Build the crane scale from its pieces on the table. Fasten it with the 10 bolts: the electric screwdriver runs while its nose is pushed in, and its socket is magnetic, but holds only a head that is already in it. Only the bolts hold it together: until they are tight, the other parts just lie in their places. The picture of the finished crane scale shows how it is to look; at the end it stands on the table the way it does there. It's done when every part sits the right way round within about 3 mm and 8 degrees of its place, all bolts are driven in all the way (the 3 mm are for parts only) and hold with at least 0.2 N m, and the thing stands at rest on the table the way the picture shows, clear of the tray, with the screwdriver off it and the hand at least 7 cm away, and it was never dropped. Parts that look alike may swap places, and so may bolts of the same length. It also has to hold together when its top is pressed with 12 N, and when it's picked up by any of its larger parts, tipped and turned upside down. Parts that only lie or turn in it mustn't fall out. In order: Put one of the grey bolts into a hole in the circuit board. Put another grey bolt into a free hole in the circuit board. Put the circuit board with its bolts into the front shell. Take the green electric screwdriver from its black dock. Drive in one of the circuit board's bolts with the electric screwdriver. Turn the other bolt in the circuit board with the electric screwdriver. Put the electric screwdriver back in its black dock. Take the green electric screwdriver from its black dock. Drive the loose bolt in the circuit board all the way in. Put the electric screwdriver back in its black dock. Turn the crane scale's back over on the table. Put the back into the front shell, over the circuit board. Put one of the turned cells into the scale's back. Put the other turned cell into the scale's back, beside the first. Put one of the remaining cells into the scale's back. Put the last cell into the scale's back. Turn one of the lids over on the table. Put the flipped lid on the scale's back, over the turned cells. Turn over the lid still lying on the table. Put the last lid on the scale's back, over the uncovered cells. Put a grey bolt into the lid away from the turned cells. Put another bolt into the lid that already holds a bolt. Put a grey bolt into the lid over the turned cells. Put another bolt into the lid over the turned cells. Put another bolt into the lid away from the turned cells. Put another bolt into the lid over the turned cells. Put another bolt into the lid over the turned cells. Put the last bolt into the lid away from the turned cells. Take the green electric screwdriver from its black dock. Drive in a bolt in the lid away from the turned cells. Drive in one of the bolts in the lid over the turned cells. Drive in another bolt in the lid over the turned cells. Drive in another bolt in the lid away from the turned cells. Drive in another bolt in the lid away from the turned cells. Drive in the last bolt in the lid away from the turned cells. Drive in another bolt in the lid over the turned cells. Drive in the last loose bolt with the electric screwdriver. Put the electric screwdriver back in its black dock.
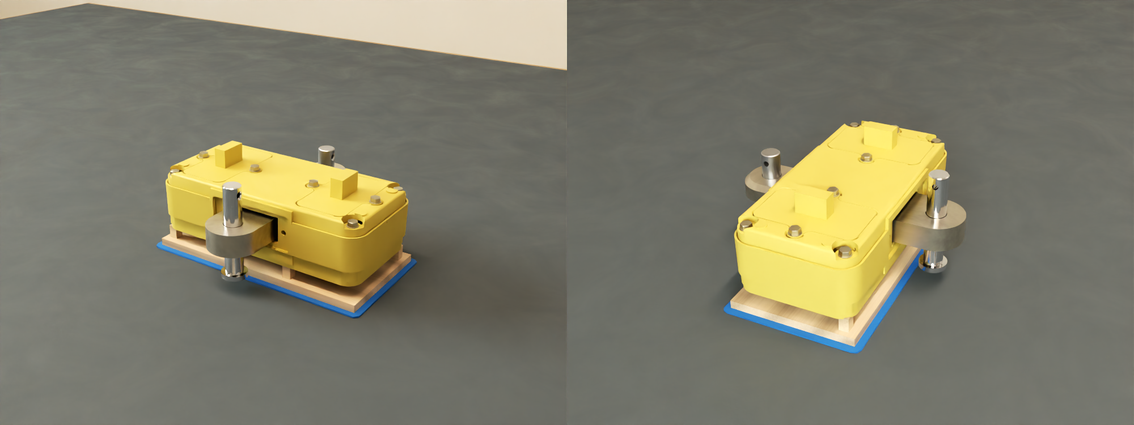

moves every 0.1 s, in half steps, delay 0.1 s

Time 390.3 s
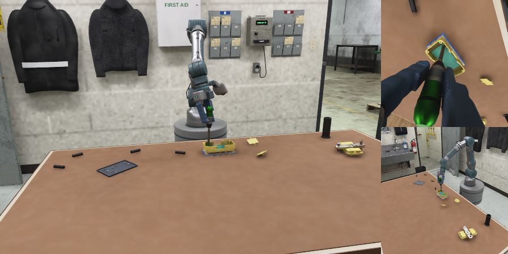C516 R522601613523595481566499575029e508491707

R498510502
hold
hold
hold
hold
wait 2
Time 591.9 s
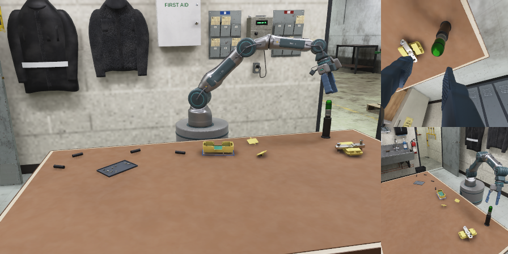C516 R690577661531591473566500575058e577517706

B481545500
B478553500
B476559500
B474562500
B474562500
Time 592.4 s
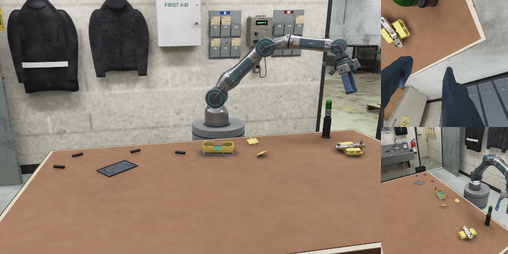C516 R718577662531591473566500575058e603517706

B475560500
B477556500
B479549500
B483540500
B488529500
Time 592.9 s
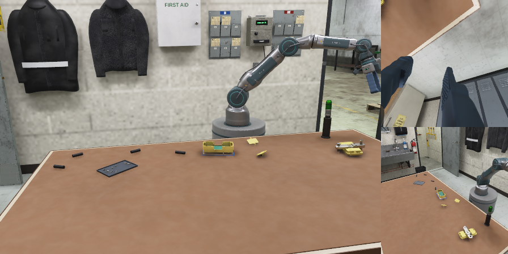C516 R747577663531591473566500575058e635517708

B493518500
hold
hold
hold
hold
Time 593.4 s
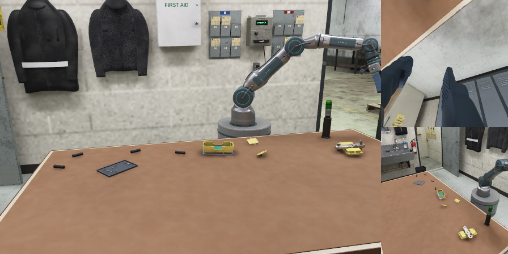C516 R756577664531591473566500575058e644517708

hold
hold
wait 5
R496498500
R488500491502504500500
R475506481504510502504
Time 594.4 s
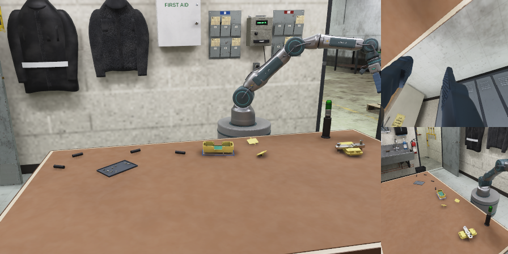C516 R756577663531591473566500575058e645517708

R456516462508518504500
R441524445510524505508
R429528432512528505500
R424528428514530507503
R424528428514530507500
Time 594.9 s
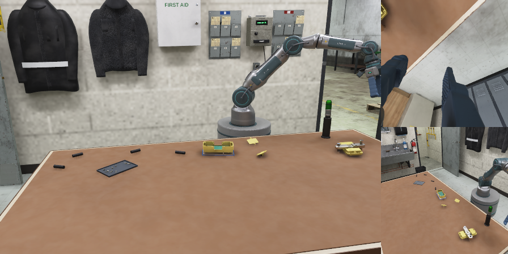C516 R745582652523594475578497563066e641515703

R425528432514530507500
R427526432512532507500
R427526430512532507505
R425526432514532507500
R423524434514530507505
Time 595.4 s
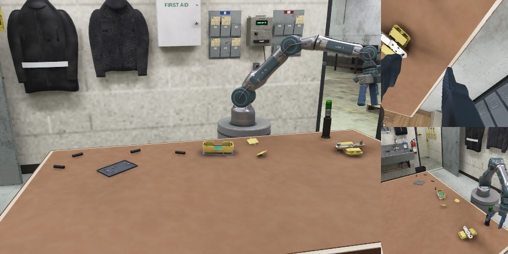C516 R726590633512598482593496538074e636515693

R425520434514530505500
R425520432512532505500
R423520432512532507500
R423522434514530507500
R425522434512528505500
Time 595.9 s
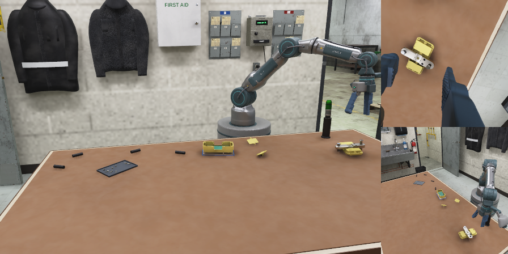C516 R706596615504600492600497509079e632518681

R433522441510526505500
R450516459508518502500
R469514476504512502500
R484504491
hold
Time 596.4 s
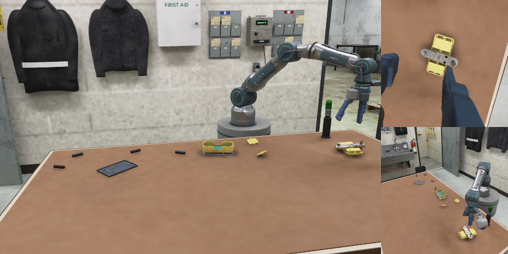C516 R692602601500600501599500489079e628523671

R500496504500500500500
hold
hold
hold
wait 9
R502506506496500500500
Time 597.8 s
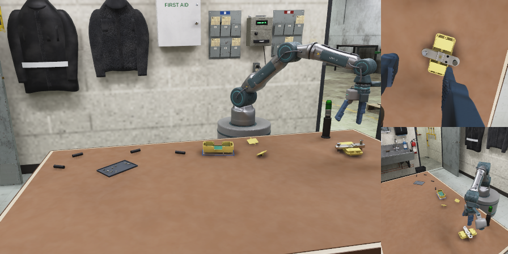C516 R691602601500600501599500488079e628523671

R503520510492498498500
R509536520488498495500
R515548525482498495500
R519556529480498495500
R519558527478496493500
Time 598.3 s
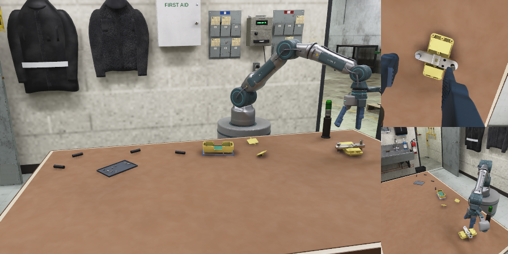C516 R694611605502600491599497490079e628519675

R517558527478496493500
R515560529478498493500
R513560529480498493500
R509558526482498493500
R505550520488498495500
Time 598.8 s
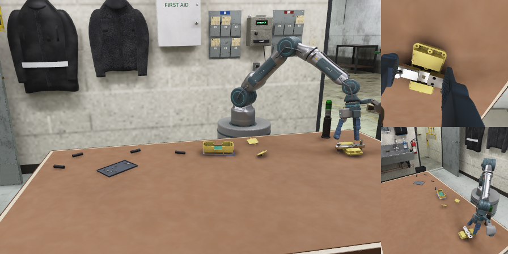C516 R698628611509596473599489494079e630516682

R501542512492498498493
R496528504
R494516504
R494506502
hold
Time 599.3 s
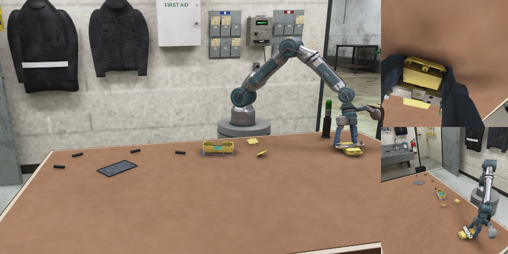C516 R698636613510594468599488495072e632518682

R496504502500500500490
R496504502500500500490
R502504502500500498485
hold
hold
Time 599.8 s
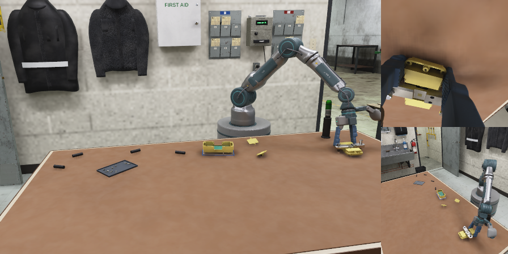C516 R697636613510594469599488495068e632518682

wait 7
R502504502500502498500
R502504500500506498500
R504502498500512498500
R508502494500522498500
R512502491498530498500
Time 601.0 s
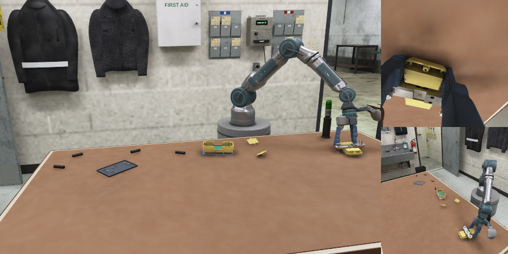C516 R698636613508595468599489490068e633518682

R513502489498536498500
R513500487498536498500
R511500485498536498500
R511500481496536496500
R509500482498536496500
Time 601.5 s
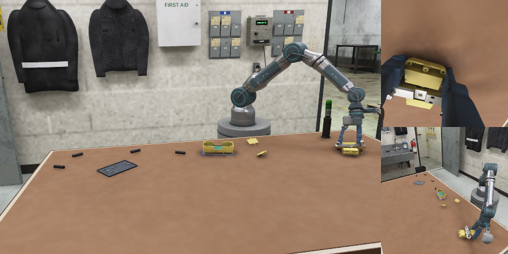C516 R700636610498595468592489463068e638524681

R507500482498538498500
R505500482496536498500
R505500480496536498500
R503500480498536500500
R503502482498536498500
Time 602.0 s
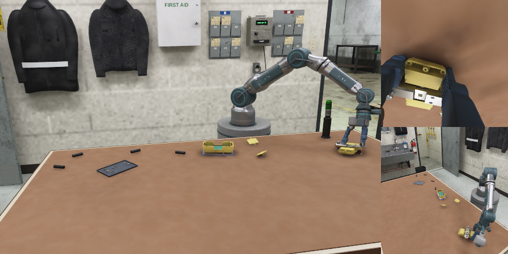C516 R702636604487594470573489433068e643531677

R501502482498536498500
R499502480498536498500
R497500482500532496500
R495496486500524492500
R492490492505514488500
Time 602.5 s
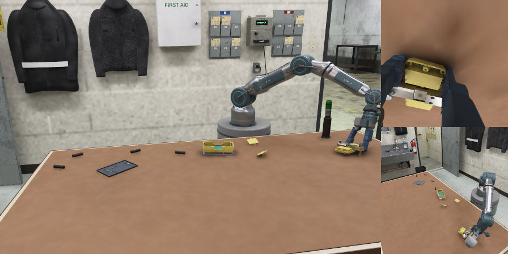C516 R702636600480595476550489414068e646540672

R496484496507508482500
R496478500511502479500
R496476502513500479500
R494474502513500479500
R490470501515500477500
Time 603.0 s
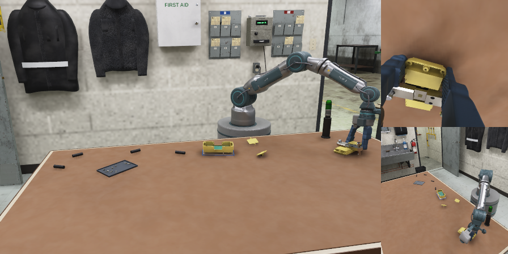C516 R701633598495599486543490410067e640535669

R488466499517500475500
R488464499517500473500
R488464499517500473500
R486464499517500473500
R482468497515500473500
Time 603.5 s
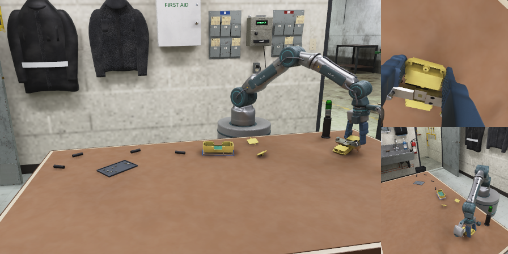C516 R699625598519598501540493409067e630528667

R480470495513498473500
R480472493514498471500
R478474493514500471500
R478474493514500471500
R476476493512498471500
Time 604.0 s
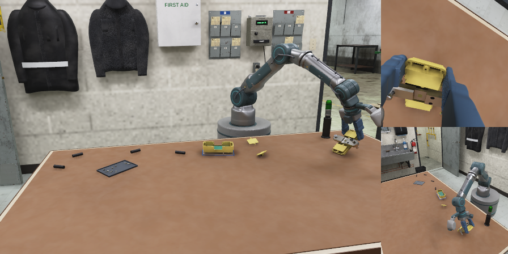C516 R695618596543589513538495408067e620524663

R474478491512498471500
R474480491511498473500
R472482491511498473500
R472484493512498471500
R470484490512498471500
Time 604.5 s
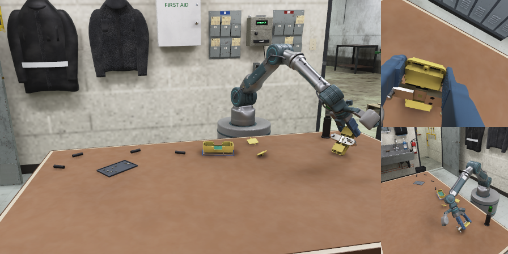C516 R689613593563575522537496407067e611524658

R470486490511498473500
R470490490511498473500
R470492490512498471500
R469494488509498472500
R468498490509498474500
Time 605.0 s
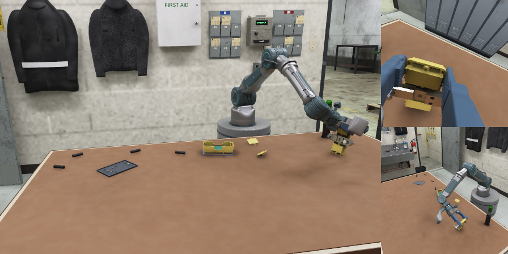C516 R681609590581550530536498407067e604529650

R468500490505498482500
R468504490
R468506490
R469506488496500504500
R467508488494500508500
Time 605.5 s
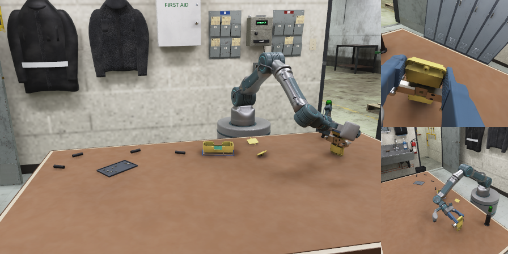C516 R673608586586540533536499407067e598534645

R467510488494500508500
R467514488494500508500
R467516488494500508500
R469518486494500508500
R473518487494502508500
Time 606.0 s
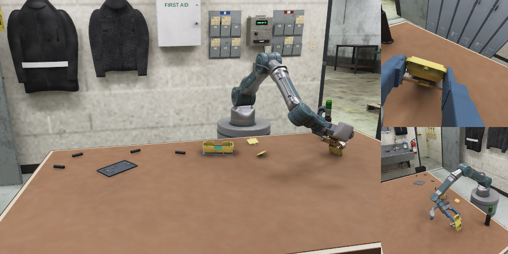C516 R664610582583546532537498407067e595534644

R475520487494502508500
R473522489493502510500
R475524489494502508500
R476524491494502508500
R480524491494504506500
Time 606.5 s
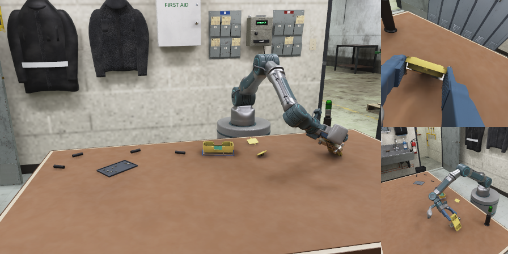C516 R656614579580552530537497407068e592536643

R482526491494506504500
R478524493494506502500
R474520493494508502500
R476520493494510500500
R480518493494510498500
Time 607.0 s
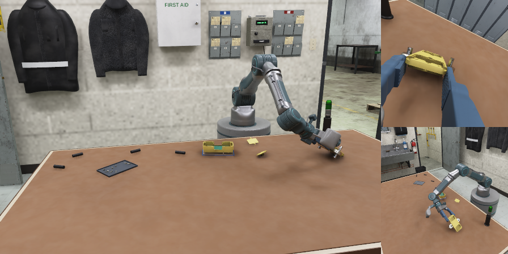C516 R651621576580555523532493406067e589536642

R482518493494508498500
R484516493496508500500
R486514493496508500500
R486510495496506498500
R486512495
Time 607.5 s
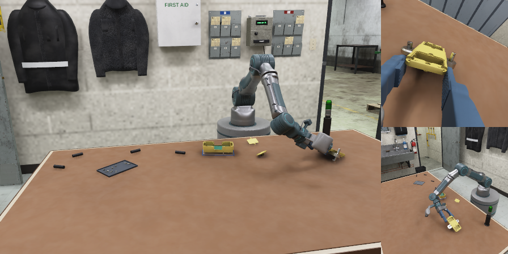C516 R647625574582555516526489404067e586536642

R488514493500502500500
R488516493
R490516495
R490516497
R492516496
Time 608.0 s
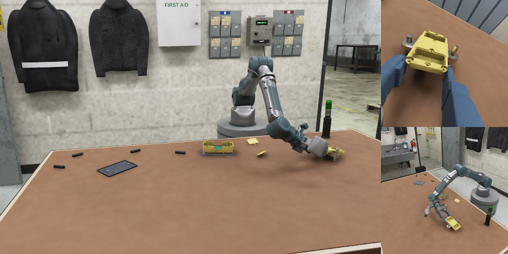C516 R643629572583554514525487404067e584538640

R494512498
R496506500
R498502502
hold
hold
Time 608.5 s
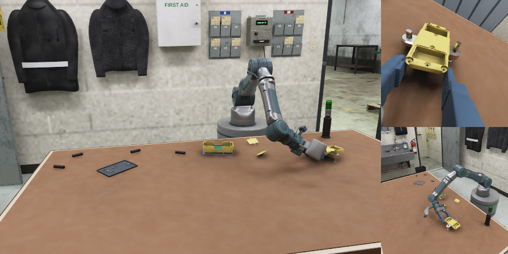C516 R642632571583554514525487404067e583540639

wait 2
R502500502500502500514
R502500502500502500511
hold
R502498502502500502500
hold
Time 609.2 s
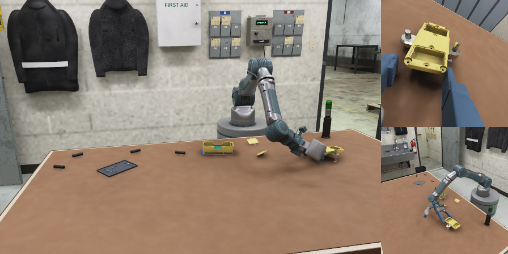C516 R642632571583554513524487404079e583541639

hold
hold
R500494502
R500488500
R502474500
R502464500
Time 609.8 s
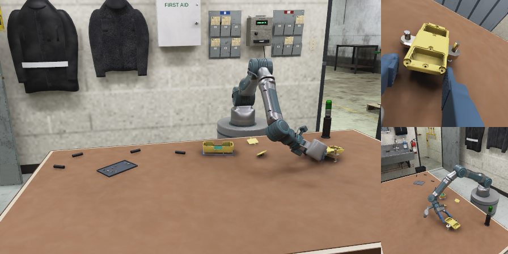C516 R642632571583555514524488404078e584540639

R500464502
R498472502
R498484502
hold
hold
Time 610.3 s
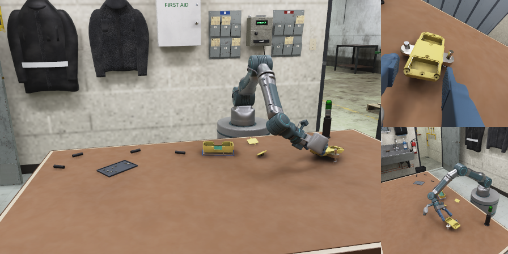C516 R642625570583555514524488404078e583537641

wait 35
R500496504
R502492506494492502500
R506488508488484505497
R511480513479468513507
R517474517469454520490
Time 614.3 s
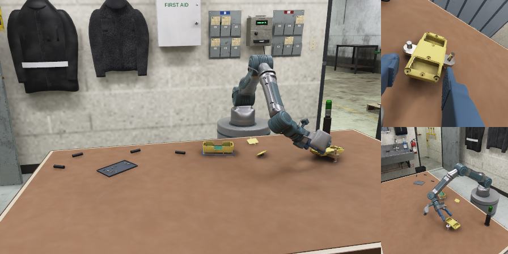C516 R643624571580558517532483407078e584536641

R521468521463444524504
R523464525459438526490
R523462525457434526496
R525462523459434526494
R525464519461434528500
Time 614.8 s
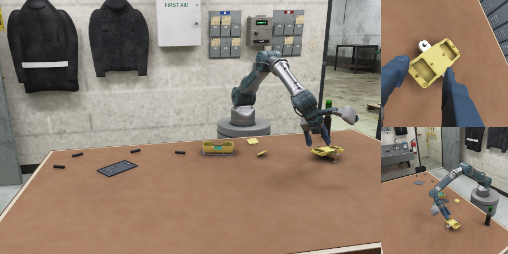C516 R648617576555579528575469442064e595532646

R525464517461434528500
R525464521461432526500
R523462521461432526500
R521464519463438526500
R519466515467444524506
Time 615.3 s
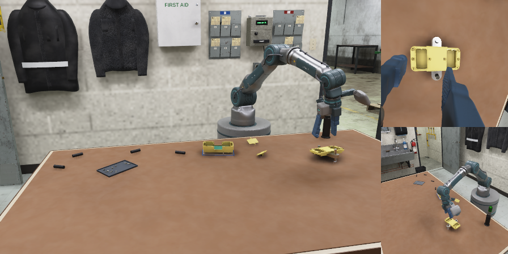C516 R655607581514598516598483514066e607525656

R513474511475458519500
R508480506483472513500
R502490504
R500494504498496502500
hold
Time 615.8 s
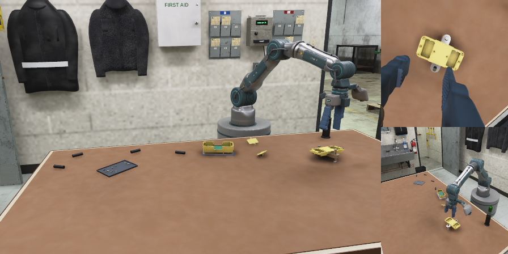C516 R658603583499600501591500542063e613519664

hold
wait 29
R498498502
R498508506498502498500
R498524508498504496500
R499544516496506494500
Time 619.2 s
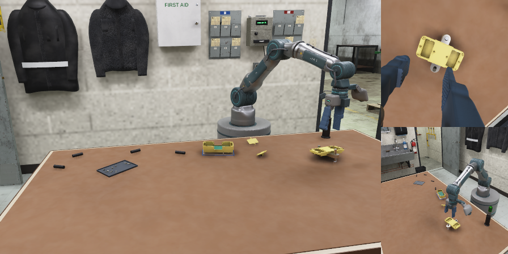C516 R658604583500600501591500542063e613519665

R501564520495508490500
R501570522493510490500
R499566516493510490500
R500558508494506492500
R498550504
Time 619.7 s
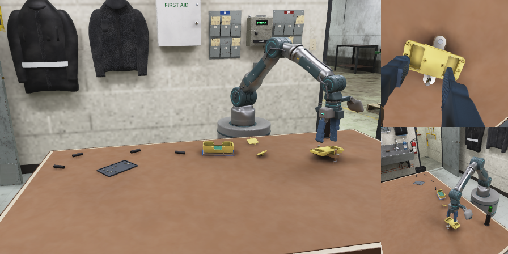C516 R658618587506600497593495536063e611517666

R500538502
R502524500
R500516500
R496516500500502500476
hold
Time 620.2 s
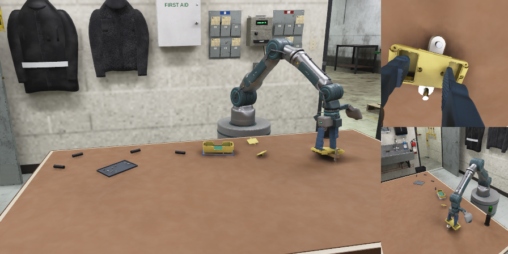C516 R660628588510599495594493535063e612519665

hold
R494514500500500502500
R496510500
R502512502
R500498502500500500500
